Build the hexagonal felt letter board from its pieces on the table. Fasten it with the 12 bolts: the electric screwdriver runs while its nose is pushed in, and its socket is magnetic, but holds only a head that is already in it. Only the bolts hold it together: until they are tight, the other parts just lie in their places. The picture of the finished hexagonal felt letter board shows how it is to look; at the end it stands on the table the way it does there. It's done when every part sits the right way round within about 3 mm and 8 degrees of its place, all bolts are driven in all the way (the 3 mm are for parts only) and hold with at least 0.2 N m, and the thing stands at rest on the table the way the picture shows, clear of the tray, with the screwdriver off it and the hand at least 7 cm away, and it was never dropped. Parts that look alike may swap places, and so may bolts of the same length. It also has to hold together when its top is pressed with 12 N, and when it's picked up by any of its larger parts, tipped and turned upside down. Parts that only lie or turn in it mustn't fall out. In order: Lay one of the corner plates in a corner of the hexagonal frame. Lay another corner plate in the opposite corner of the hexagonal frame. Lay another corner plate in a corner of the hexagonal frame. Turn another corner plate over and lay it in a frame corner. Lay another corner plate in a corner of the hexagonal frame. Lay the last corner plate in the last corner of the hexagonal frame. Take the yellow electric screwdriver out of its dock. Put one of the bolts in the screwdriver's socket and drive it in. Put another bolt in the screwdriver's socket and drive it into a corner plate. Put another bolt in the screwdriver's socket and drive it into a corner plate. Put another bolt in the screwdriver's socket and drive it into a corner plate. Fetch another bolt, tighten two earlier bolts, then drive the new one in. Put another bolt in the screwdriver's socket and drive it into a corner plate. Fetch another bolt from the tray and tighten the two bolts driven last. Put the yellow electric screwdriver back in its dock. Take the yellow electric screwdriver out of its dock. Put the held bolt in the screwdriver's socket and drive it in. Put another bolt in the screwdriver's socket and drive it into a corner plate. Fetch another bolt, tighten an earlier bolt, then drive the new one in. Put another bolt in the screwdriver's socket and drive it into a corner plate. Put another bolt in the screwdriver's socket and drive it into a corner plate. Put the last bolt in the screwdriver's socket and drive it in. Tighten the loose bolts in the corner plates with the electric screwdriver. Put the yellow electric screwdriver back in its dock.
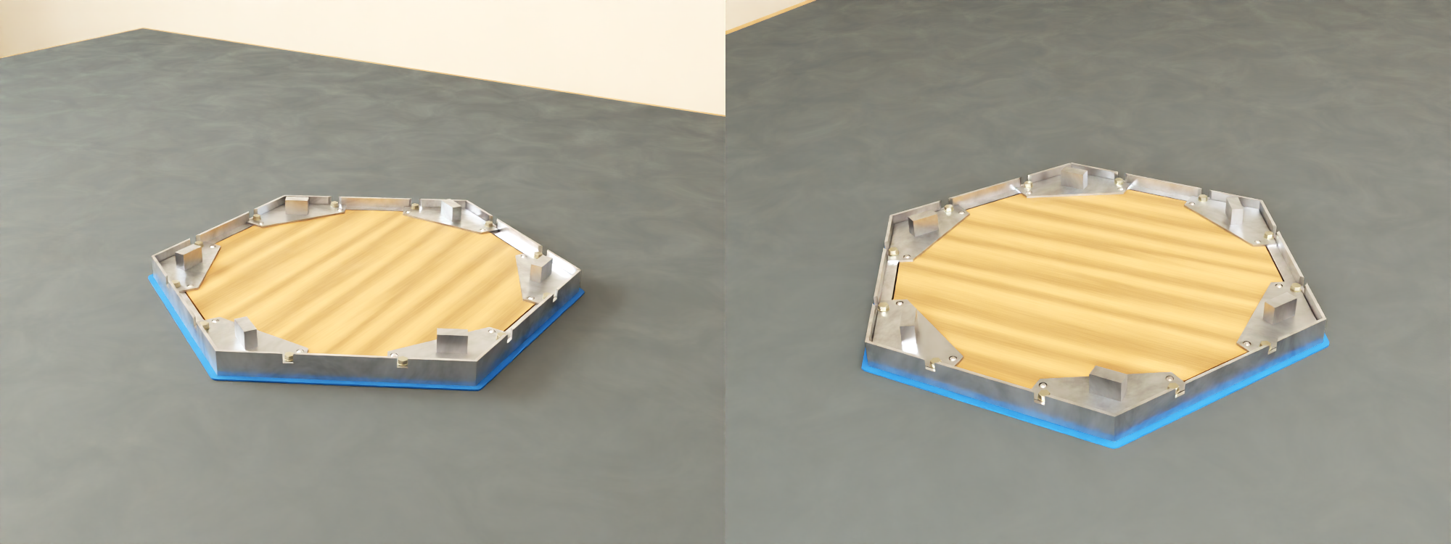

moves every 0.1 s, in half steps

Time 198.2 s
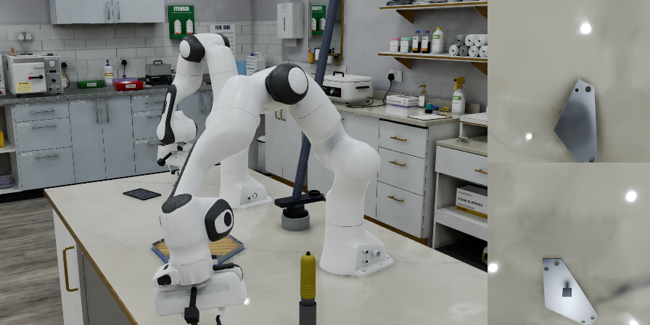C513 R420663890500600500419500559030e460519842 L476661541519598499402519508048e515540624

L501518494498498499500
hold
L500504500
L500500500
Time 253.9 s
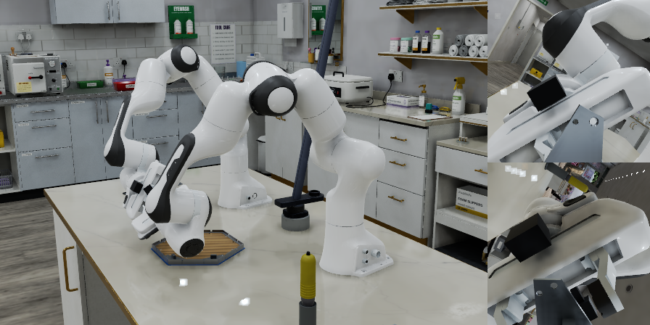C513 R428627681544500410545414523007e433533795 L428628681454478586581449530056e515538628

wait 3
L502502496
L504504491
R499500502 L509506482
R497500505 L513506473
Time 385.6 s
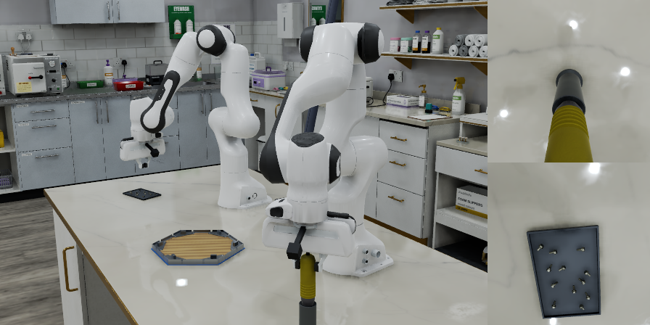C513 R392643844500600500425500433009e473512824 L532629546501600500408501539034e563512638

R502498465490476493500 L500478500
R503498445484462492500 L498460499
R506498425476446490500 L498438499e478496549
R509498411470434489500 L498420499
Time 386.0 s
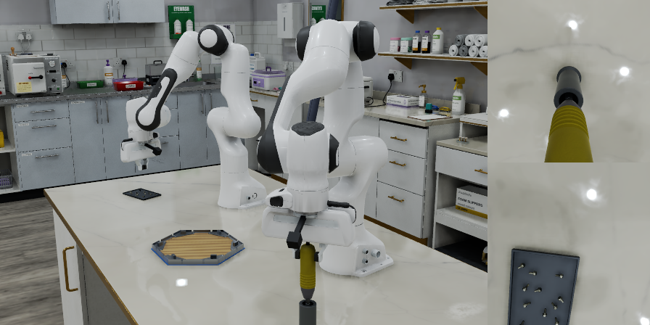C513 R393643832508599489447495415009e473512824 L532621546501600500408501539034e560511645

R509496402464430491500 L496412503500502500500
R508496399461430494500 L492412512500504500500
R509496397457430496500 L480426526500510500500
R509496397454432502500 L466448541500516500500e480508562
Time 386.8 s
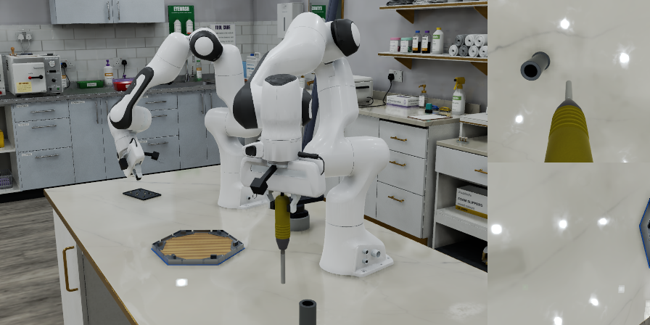C513 R397641788537579452541439432009e461515805 L517599561500600499419501559034e554513670

R508494399442446518500 L418492562500530500500
R508496399440450521500 L416492565500530500500
R507498401437454522500e464528451 L416492570502530501500
R507496401436458526500 L419492576500532500500e505508530
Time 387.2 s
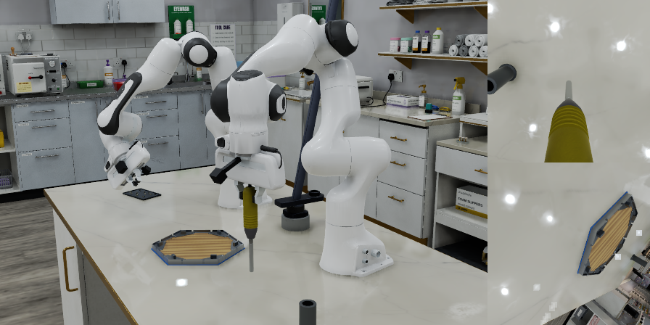C513 R399640766549561438569429486009e454519795 L499598576500600500435501576034e555514677

R507496401435462528500 L423492582500532500500
R505496402432466528500 L426492586500530500500
R505496402431470530500 L433492589502530501500e514508530
R506494404430476532500 L437492594502530501500
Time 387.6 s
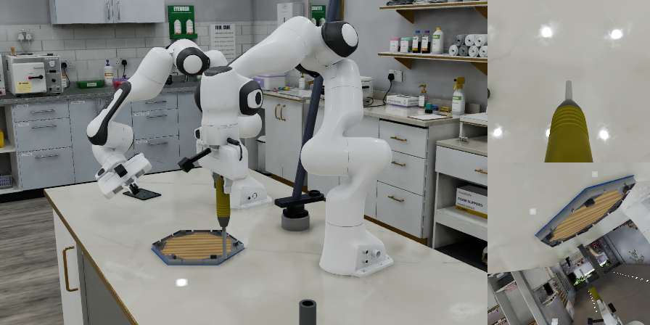C513 R400639744557538428580453538009e446526787 L483596594501600499454501589034e557516684

R506494409433482531500 L443492596500530500500
R505496420442486527500 L448494599500530500500e522508527
R502498438455492522500 L456494601500532500500
R502500461470498514500 L462492602500532500500e525510526
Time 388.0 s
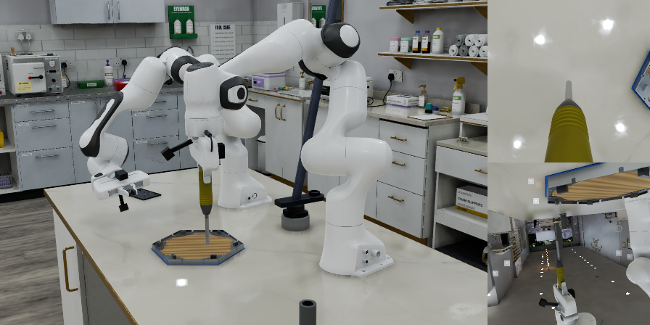C513 R402638728561520423579490560009e441533781 L472596613501600499473501596034e562518690

R501500480483500507500 L466492599502530501500
R499502493 L468492596502530501500
R498500499 L468494591502530501500e516504508
L460494589500530500500
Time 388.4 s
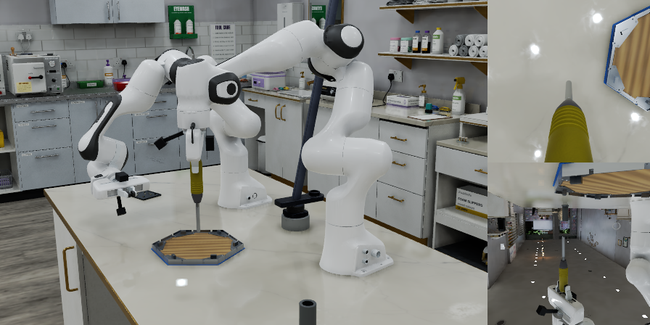C513 R402638724561514422579501561009e439535781 L464594637500600499500501600034e568519693

L452494588500530500500
L444492584500530500500e485490481
L440492584502530501500
L440490584502530501500e471490472
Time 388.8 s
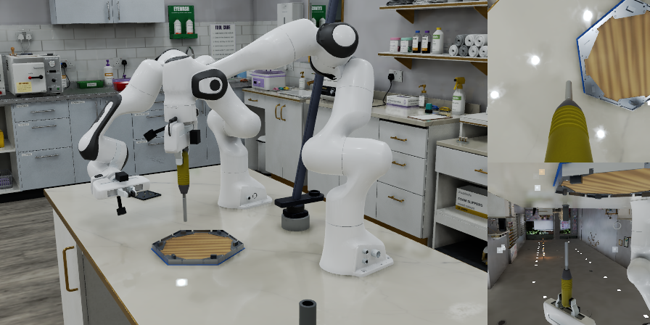C513 R402638724560514421579500561009e439535781 L452593656500600499523501597034e565518689

L439490581502530501500
L439490581500530500500
L439492581500530500500e454494461
L438492583501530503500
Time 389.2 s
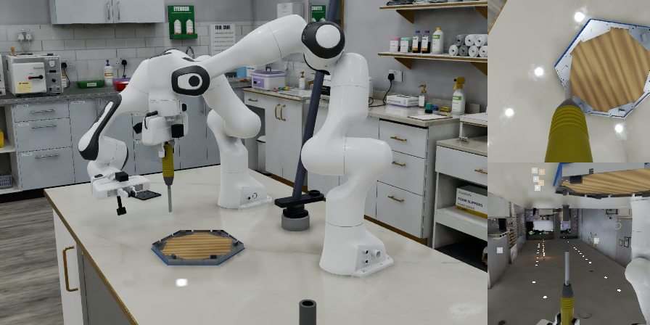C513 R402638724560514421579500561009e440535781 L439591674501600498544501590034e556516682

L438492583501530503500e449512499
L437490580501530503500
L438492583502530501500
L437494580502530501500
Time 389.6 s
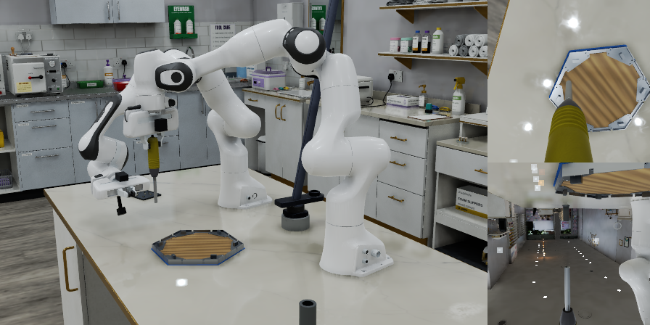C513 R402638724560514421579500561009e440534781 L426589692500600499564501577034e544521686

L441496578502528501500
L448496568500524500500
L459496551499520502500
L472498533502514501500
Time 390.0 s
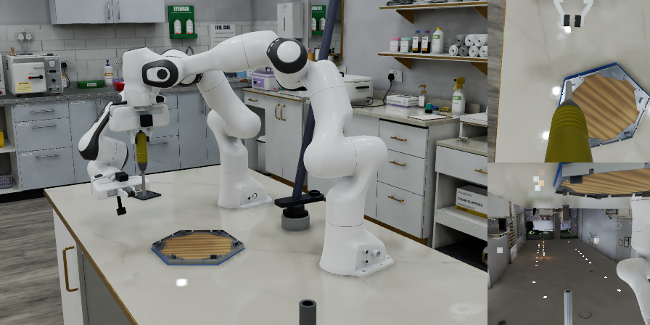C513 R402638724560514421579500561009e439535781 L415588707500600498578501563034e534530694

L485500517502506501500
hold
L498500499
hold
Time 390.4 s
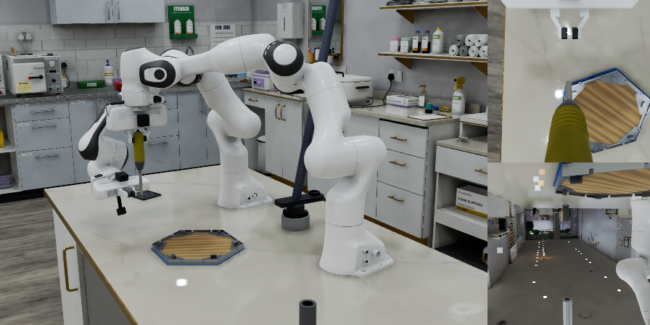C513 R402638724560514421579500561009e439535781 L413589710499600499579501561034e532532695

hold
L500498500
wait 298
L500496500
L500492500
L503492495
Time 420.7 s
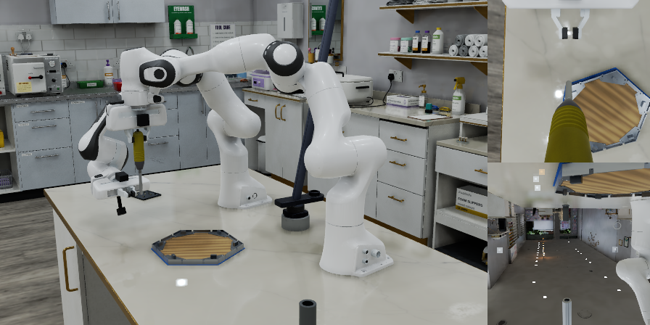C513 R402638724560514422579500561009e439535781 L413588710500600499579501561034e532532695

L508494488
L518500478
L530508466
L539518453
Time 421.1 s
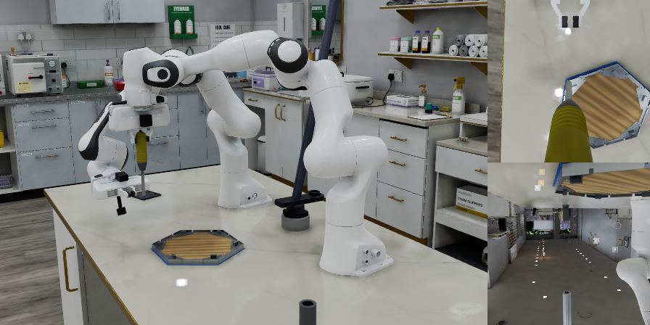C513 R402638724560514422579500561009e439535781 L416589705499600499579501561034e536528693

L548530441
L553538435e540460455
L555540431
L555540431
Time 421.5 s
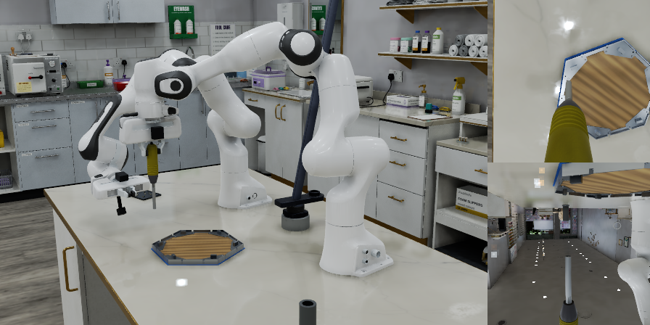C513 R402638724560514422579500561009e439535781 L427597691499600499579501561034e545520684

L555540431
L555540431
L554540433
L550540440e523486462
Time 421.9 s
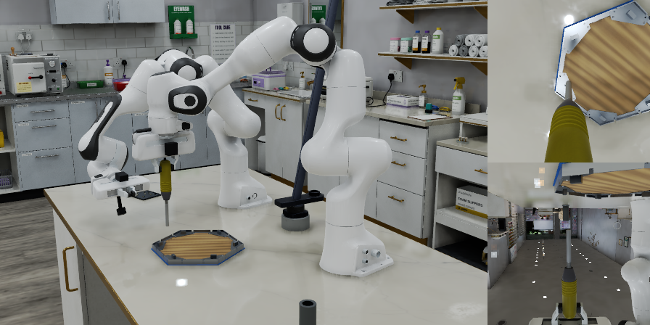C513 R402638724560514422579500561009e439535781 L439606676499600499579501561034e552513669

L544534448
L533520461
R500500500 L522512471
L511506483499500497500
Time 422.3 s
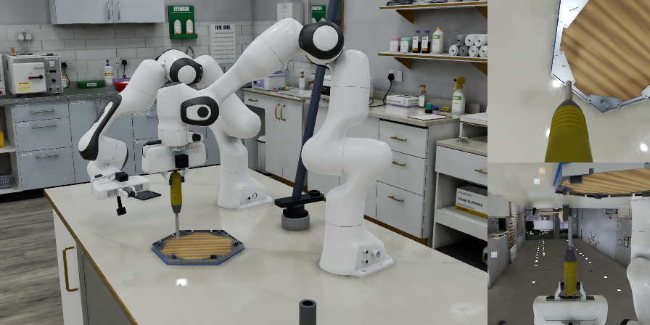C513 R402638724560514422579500561009e439535781 L447613667500600500579501561034e556513671

hold
L501498498
hold
hold
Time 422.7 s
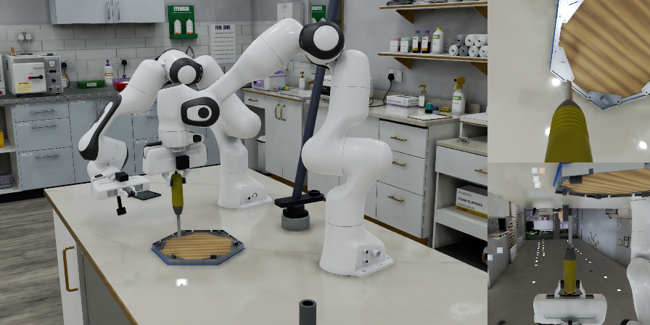C513 R402638724560514422579500561009e439535781 L447613666501600499580500561034e556513671

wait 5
R499502502501500498500
R499502506504500496500
R498504513509502496500
R496506516513502493500
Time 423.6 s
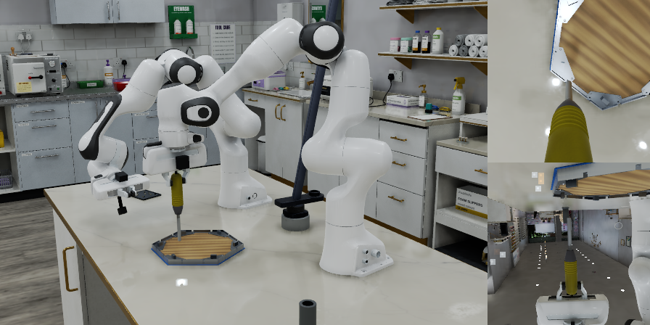C513 R401638726560516422580495560009e439534781 L447613666501600499580500561034e556513671

R496508521516502490500
R495510527520504488500
R495510533522506487500e500490518
R496512538526506484500
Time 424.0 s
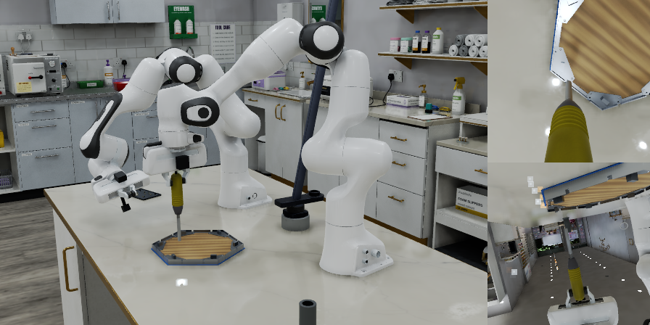C513 R400640731559521423580480556009e439533783 L447613666501600499580500561034e556513671

R495514542530508484500e502488523
R495514546533508483500
R494514553534510481500e503486526
R494516557538512479500e503486530
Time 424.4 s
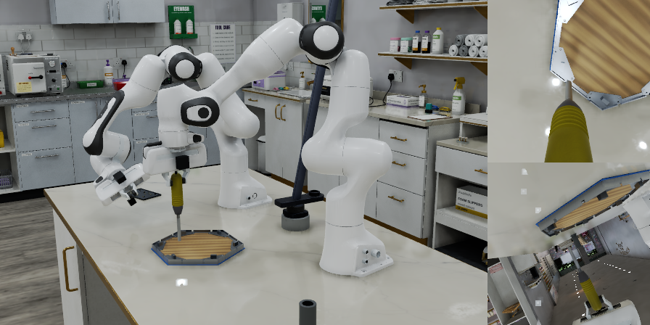C513 R399643742558532425579456543009e440531788 L447613666501600499580500561034e556513671

R492516561542514479500
R495516564542516479500e508484529
R495516567544518480500
R493516572547522479500e508484533
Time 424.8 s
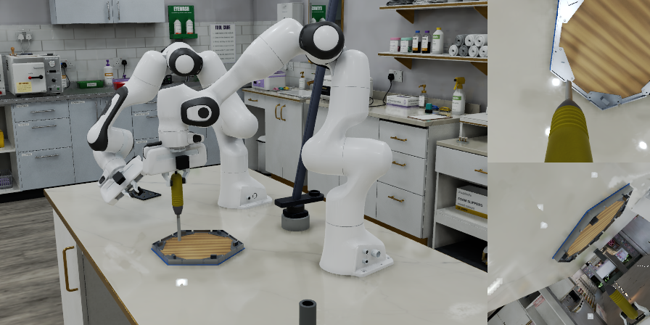C513 R398647756555545430573434515009e441527794 L447613666501600499580500561034e556513671

R494516573547524479500 L500498500
R494514580547526479500e512484533
R496512579548526480500e514484534
R494510582547530481500e517482533
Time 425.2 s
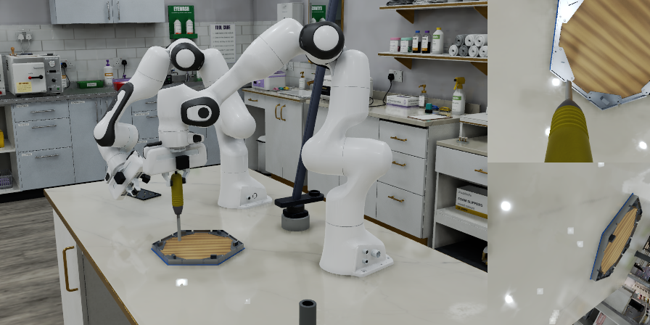C513 R396650775550562440557424470009e444524801 L447613666501600499580500561034e556513671

R495510580547532483500e519484530
R495508580548534484500
R494506580547536486500e521484529
R494504580544538488500
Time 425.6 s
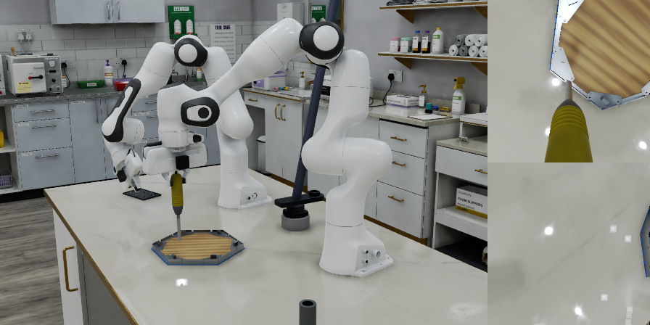C513 R395652793543576451534436431009e448520808 L447613666501600499580500561034e556513671

R495502580543538490500e522486527
R495500576542538492500 L500498500
R494498575540540496500e526486524
R495496572537542498500
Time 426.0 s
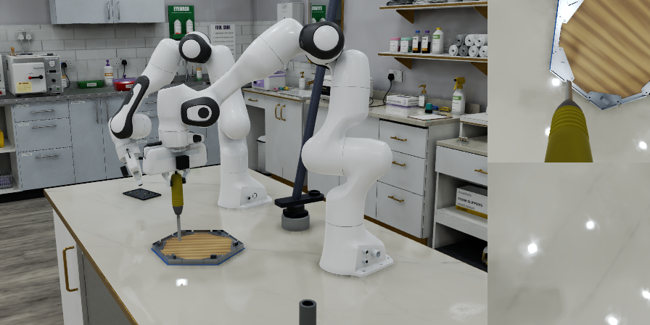C513 R394652810534587464506460408009e453517813 L447613666501600499580500561034e556513671

R496494570534542499500
R495492563533540501500
R495492560530540502500e527490518
R496490556527540505500
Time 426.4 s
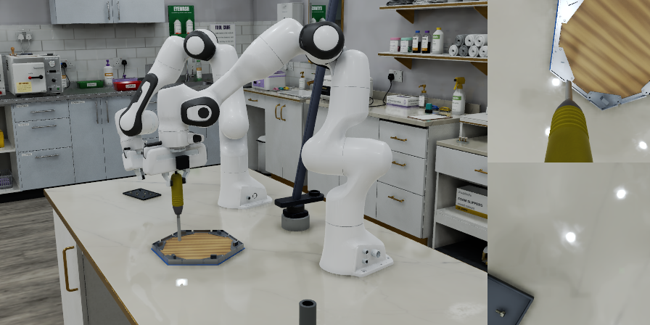C513 R393650824524594477475483405009e458515817 L447613666501600499580500561034e556513671

R495488554524538505500
R496488547523536507500
R497488546521534508500
R498488539519532507500
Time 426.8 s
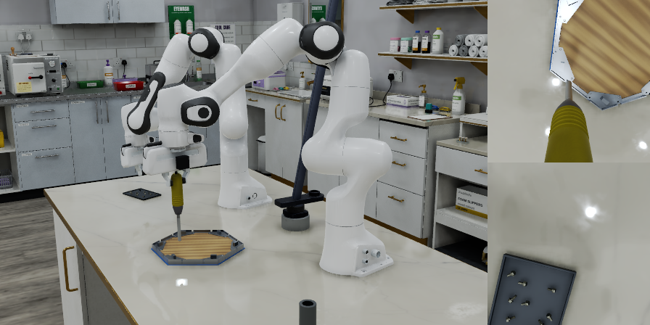C513 R392647834514598488450496413009e464513819 L447613666501600499580500561034e556513671

R497488537516530508500
R498488530512528508500
R497488528510524507500
R497490523510522507500
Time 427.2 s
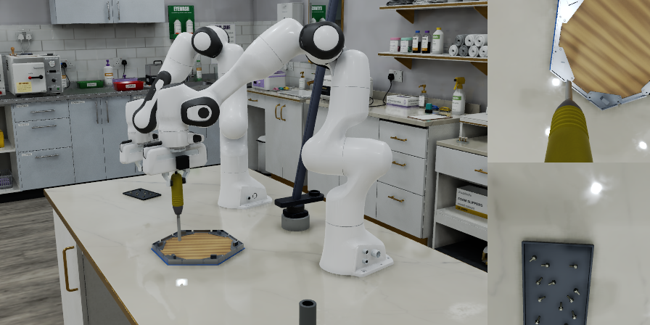C513 R391645840507600494435500424009e468512820 L447613666501600499580500561034e556513671

R499492520510518507500
R501492516507516508500
R500492513504512506500
R499494511503510504500
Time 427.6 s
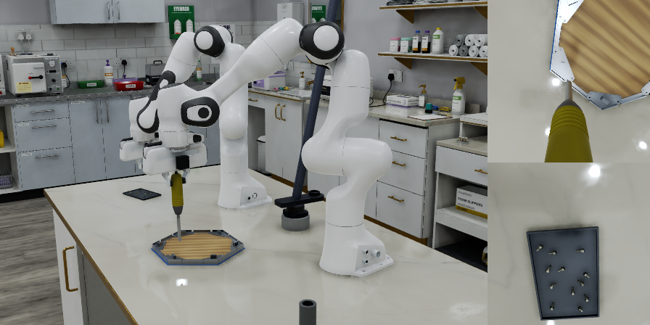C513 R391643844501600499425500433009e470512820 L447613666501600499580500561034e556513671

R499496506
R501498503502502501500
hold
hold
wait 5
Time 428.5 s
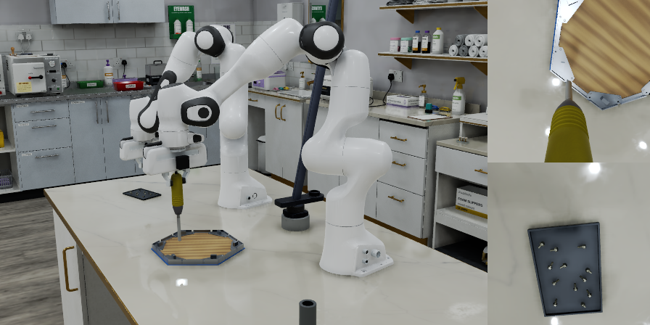C513 R391643845500600500424500435009e471512821 L447613666501600499580500561034e556513671

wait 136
R500502500500504500500
R498506499500514500500
R499514497500526500500
R500522496500542500500
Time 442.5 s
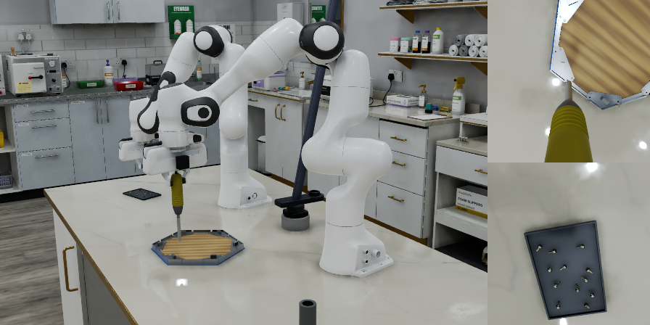C513 R391644845500600500418500443009e469512821 L447613666501600499580500561034e556513671

R503530495500558500500
R504538493500572500500
R502542492500578500500
R503544490500582500500
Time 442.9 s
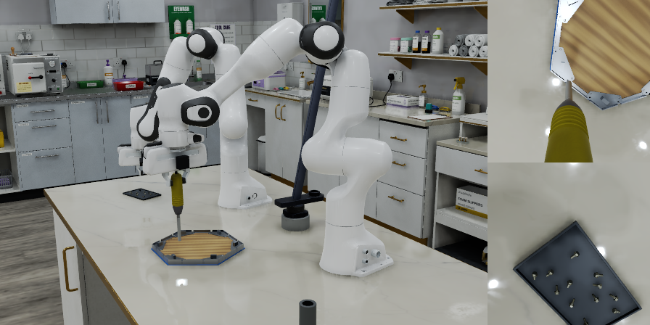C513 R391651844500600500401500484009e462514820 L447613666501600499580500561034e556513671

R503544490500580500500
R502544492500574500500
R501542494502564501500
R503538495502548501500
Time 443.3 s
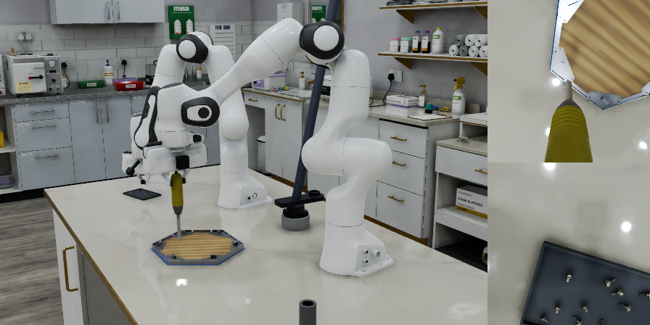C513 R392662842500600500412500548009e451518817 L447613666501600499580500561034e556513671

R502530496500530500500
R501520498500514500500
R500510500500506500500
R500504500
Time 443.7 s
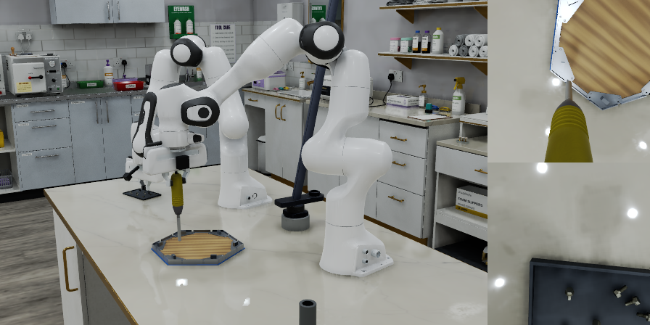C513 R392666841501600500421500561009e446521816 L447613666501600499580500561034e556513671

hold
R500500500
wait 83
R500502500
R500506500
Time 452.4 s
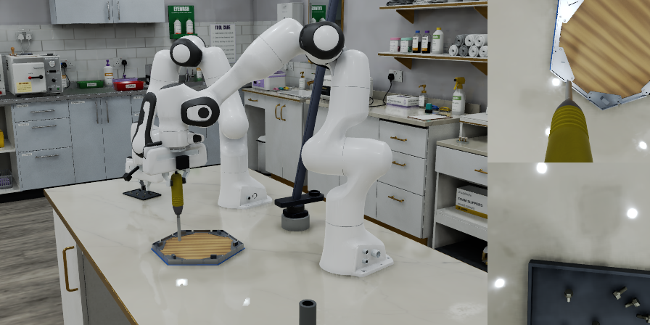C513 R392667841500600500421500561009e446521816 L447613666501600499580500561034e556513671

R500512500
R500520500
R501526498
R501522498
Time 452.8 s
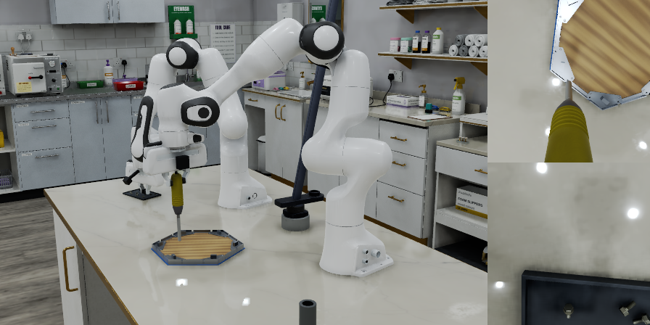C513 R392671841501600500421500561009e442524817 L447613666501600499580500561034e556513671

R500516500
R499510502
R500508500
R498506499
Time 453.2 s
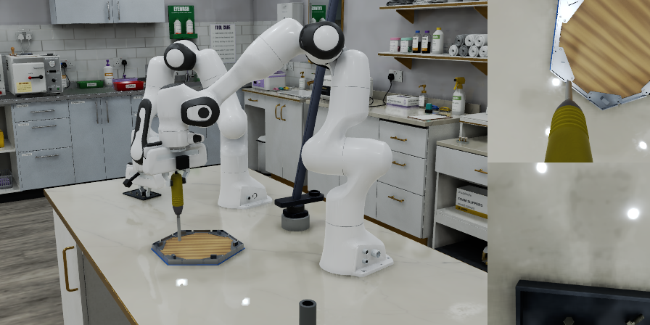C513 R392673841500600500421500561009e440525818 L447613666501600499580500561034e556513671

R500506500
hold
hold
R500502500
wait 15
R500500500
R500498500
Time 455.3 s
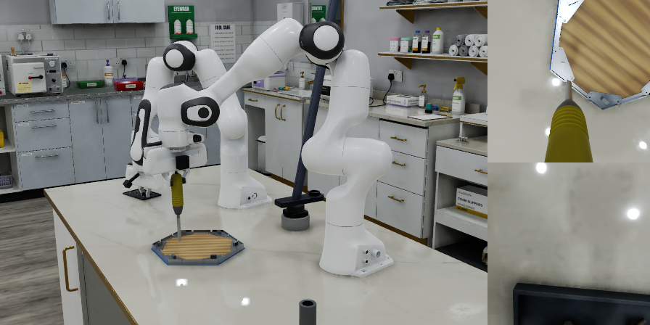C513 R392674841500600500421500561009e439526818 L447613666501600499580500561034e556513671

hold
hold
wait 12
R500500500500500500491
hold
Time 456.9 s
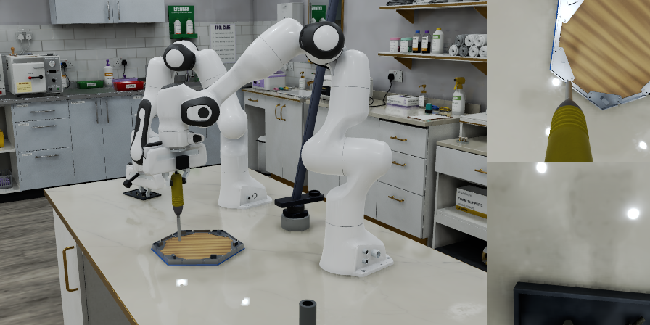C513 R392674841500600500421500561007e439526818 L447613666501600499580500561034e556513671

hold
hold
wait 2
R500498500
R500496500
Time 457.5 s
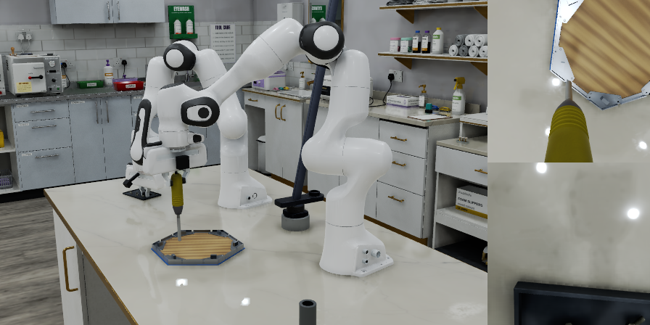C513 R392674841500600500421500561002e439526818 L447613666501600499580500561034e556513671

R500492500
R500488500
R500486500
R500488500
